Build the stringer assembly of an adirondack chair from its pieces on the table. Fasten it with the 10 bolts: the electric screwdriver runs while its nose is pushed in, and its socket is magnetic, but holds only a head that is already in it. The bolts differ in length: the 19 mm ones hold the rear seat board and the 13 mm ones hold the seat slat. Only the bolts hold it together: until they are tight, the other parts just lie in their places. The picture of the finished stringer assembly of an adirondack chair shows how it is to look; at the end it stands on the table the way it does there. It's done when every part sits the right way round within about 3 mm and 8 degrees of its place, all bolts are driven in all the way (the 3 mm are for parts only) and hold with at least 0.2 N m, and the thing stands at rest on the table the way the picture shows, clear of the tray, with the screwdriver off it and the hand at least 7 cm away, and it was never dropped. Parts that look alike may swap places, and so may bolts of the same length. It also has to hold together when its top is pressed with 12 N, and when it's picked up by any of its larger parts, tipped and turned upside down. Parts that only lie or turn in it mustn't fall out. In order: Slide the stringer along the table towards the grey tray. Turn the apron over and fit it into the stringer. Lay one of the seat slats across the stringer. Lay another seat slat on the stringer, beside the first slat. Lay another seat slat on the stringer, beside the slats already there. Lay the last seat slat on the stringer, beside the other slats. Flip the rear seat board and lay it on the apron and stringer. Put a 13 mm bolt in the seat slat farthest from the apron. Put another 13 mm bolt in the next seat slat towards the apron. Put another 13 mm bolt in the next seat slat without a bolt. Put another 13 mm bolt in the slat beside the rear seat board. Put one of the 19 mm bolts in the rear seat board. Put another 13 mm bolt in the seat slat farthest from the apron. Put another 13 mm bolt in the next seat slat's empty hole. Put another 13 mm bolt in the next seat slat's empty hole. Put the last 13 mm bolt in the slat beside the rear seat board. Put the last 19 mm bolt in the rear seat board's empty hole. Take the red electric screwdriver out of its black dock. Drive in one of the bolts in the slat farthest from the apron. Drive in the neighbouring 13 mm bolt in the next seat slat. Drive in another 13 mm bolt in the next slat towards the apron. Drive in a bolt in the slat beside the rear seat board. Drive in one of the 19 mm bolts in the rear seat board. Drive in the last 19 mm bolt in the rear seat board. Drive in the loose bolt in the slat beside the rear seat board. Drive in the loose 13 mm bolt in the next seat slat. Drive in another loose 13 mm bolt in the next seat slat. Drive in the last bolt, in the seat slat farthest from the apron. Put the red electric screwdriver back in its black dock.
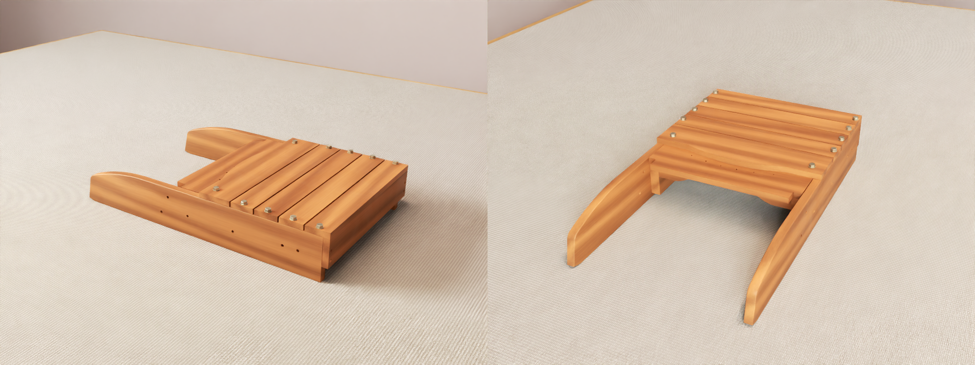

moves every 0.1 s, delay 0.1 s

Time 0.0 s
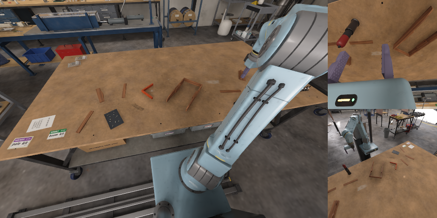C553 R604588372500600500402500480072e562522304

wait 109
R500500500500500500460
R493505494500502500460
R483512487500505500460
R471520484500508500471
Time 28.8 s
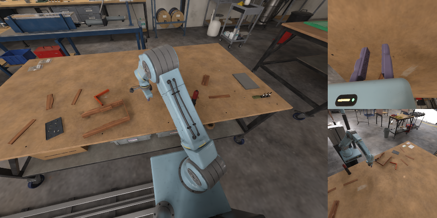C553 R467647390500600500454500589026e496546332

R542502520503492496529
R546502522503492495500
R548502523503492495500
R547502523503492495500
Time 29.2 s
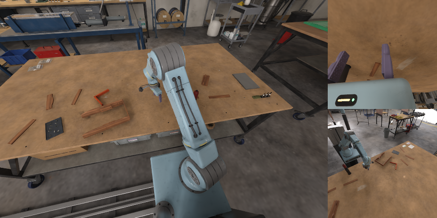C553 R485647399506600504445500583072e502546336

R547502522504492495500
R545502521504492496500
R545502521504492496500
R545501522504492496500
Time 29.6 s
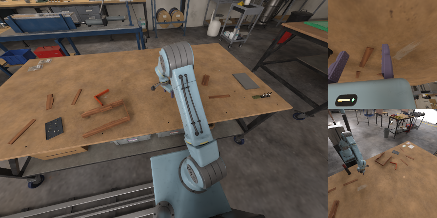C553 R505648408512599510435500576072e511547341

R545501522504492496500
R546501523504492496500
R546501523504492496500
R546501522505492496500
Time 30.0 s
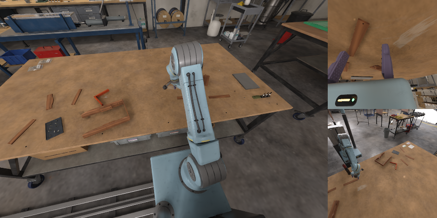C553 R525649418516597518426500567072e520549345

R547501523505492496500
R545501522505492496500
R544502522505492497500
R543502522505492497500
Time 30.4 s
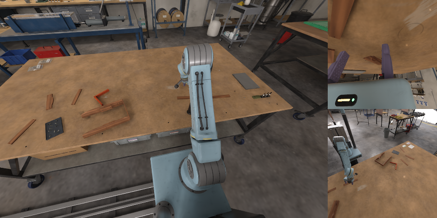C553 R545650428518595527418500557072e531552350

R544502522505492497500
R544502522505492497500
R546501523506492497500
R544501523505492498500
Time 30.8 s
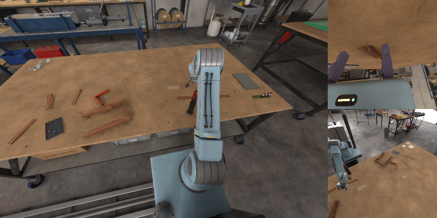C553 R564650438519592535411500546072e544557354

R539502523505493498500
R529505522504495499500
R516508520
R508508518
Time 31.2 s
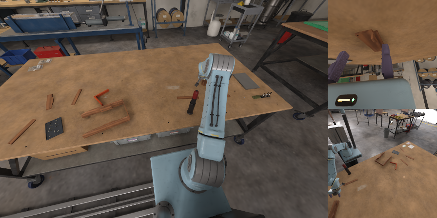C553 R580652448517589543407500537072e558565357

R504507515
R503505510
R501502505
hold
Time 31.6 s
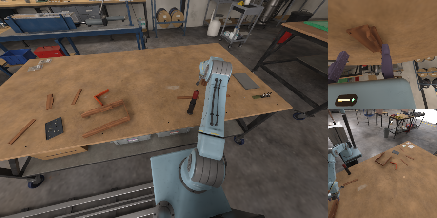C553 R583655454517588544407499537072e560573360

hold
hold
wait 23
R502503501
R506512504
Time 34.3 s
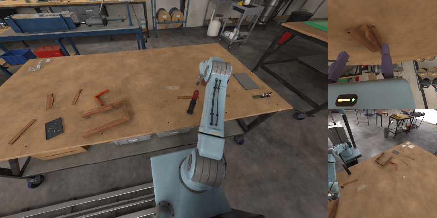C553 R583655455517588544407499537072e560573361

R508519505
R505521504
R502518502
R501514501
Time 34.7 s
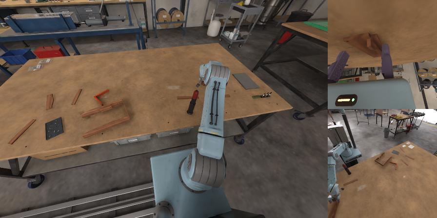C553 R586662457517588544407499537072e562579363

R500508500
R500505499
hold
R500502500
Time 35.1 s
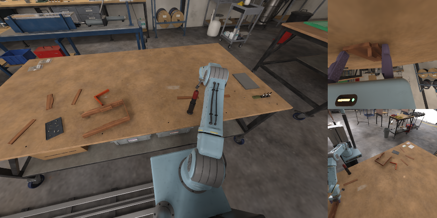C553 R586666457517588544407499537072e562582364

hold
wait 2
R500501500
R502500499
R503500499500499500481
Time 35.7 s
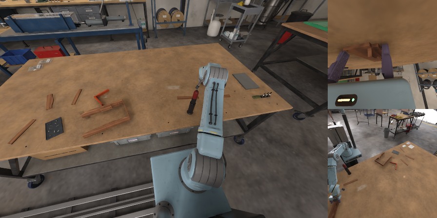C553 R586666457517588544407500537072e562582364

hold
hold
hold
hold
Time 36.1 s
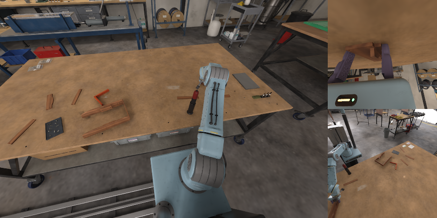C553 R586666456517588544407500536059e563582364

R500499500500501500492
hold
R500500500500500500500
hold
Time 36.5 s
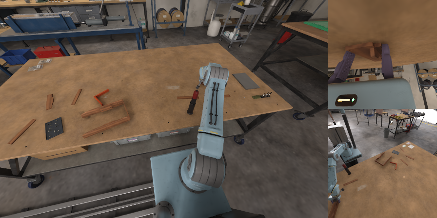C553 R587666456517588544407500536058e562582364

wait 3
R500499500e505500499
R499490500
R498480498
R488481487
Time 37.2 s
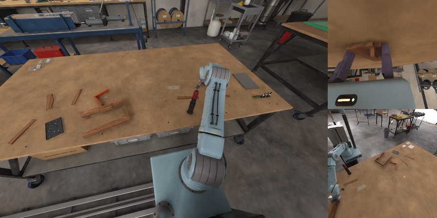C553 R586665456517588544407500537058e563581363

R477490474
R472496467
R474498468
R483508479
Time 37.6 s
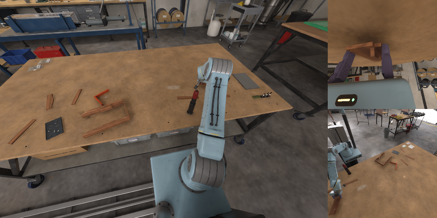C553 R578659447517588544407500536058e558567358

R494518492
R500520499
R501512500
R500505500
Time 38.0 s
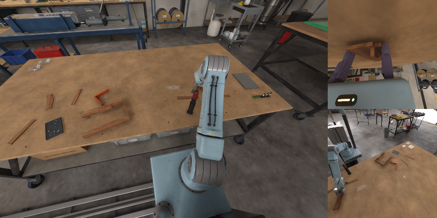C553 R574664441517588543407500536058e554566358

hold
hold
hold
R500501500500500500515
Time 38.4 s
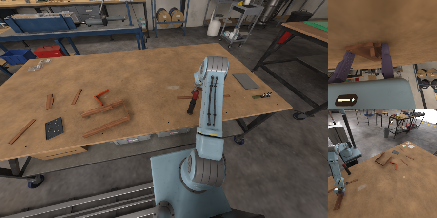C553 R574666441517588544407500536058e553567359

R500501500500500500513
hold
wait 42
R500500500
R500492500
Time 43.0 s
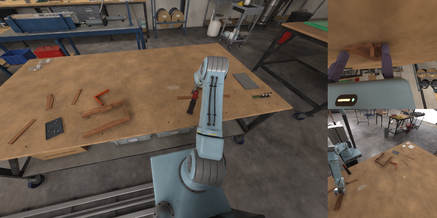C553 R574666441517588544407500536071e553567359

R500482500499500501500
R497474498493500503500
R495473495486500505500
R493477493481500507500e506501499
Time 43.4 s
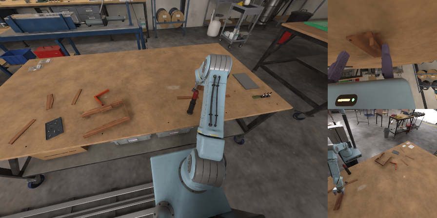C553 R574661441516589542407500537071e555563357

R494483493480499508500
R494489494480499509500
R496496495483500507500
R497503496486500506500
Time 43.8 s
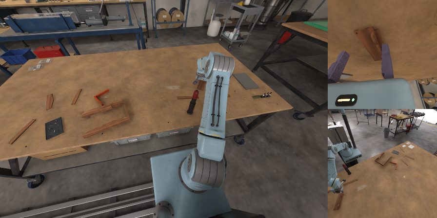C553 R571651438505599513407500536071e558566358

R498510497492499503500
R500512498497500501500
R500507499
hold
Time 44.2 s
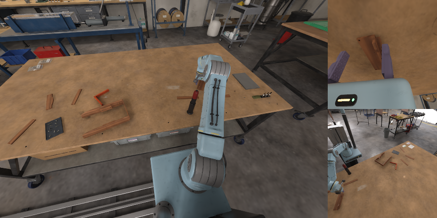C553 R570654437500600500407500536071e559574361

hold
hold
hold
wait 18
R501505502504500499500
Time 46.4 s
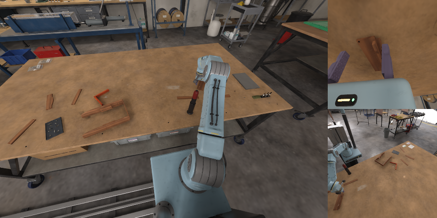C553 R570655437500600500407500536071e559574361

R503513504510500496500
R504519504512501495500
R503522503510501496500
R502519502
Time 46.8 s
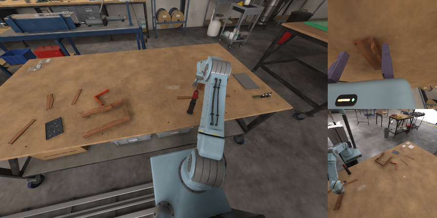C553 R571661438505599513407500537071e559572360

R500513500502500499500
R500508500
R500505500
R500503501
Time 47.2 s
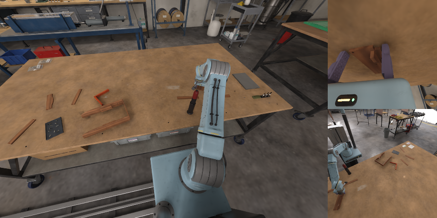C553 R572666438506598516407500537071e559573361

R500501500
R500501500
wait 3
R501501499
R502501498500500500490
R502501498500500500482
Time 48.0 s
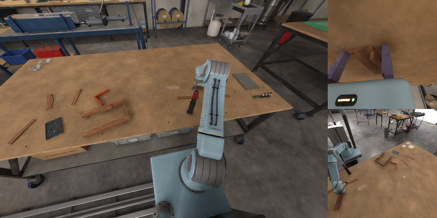C553 R572666438507598516407500537070e558573361

R502501499
hold
hold
R501501500500500501492
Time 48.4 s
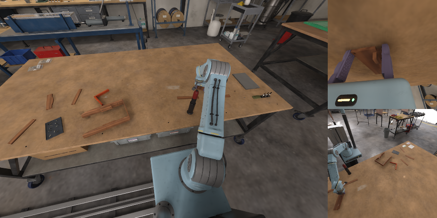C553 R572666438507598516407500537059e559573361

hold
hold
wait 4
R500493499499501500500
R500483497498502501500
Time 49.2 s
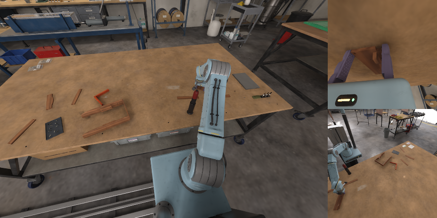C553 R572666438506598516407500537058e559573361

R498471489495504503500
R497464478490509505500
R492461470484513508500
R487461468480517511500
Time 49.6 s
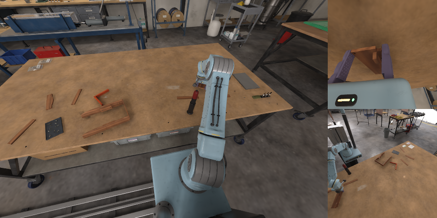C553 R572656433503600508410499544058e559566357

R484462471478519515500
R482466475479520517500
R480470481480520519500
R478473487481520521500
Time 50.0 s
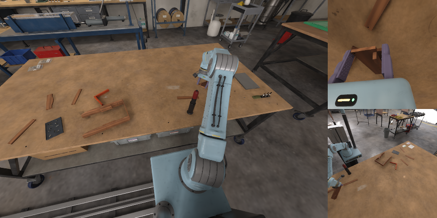C553 R566640420481596480426499567058e560563355

R478476493483520522500
R477477498484521523500
R476479502486521524500
R476481506488521526500
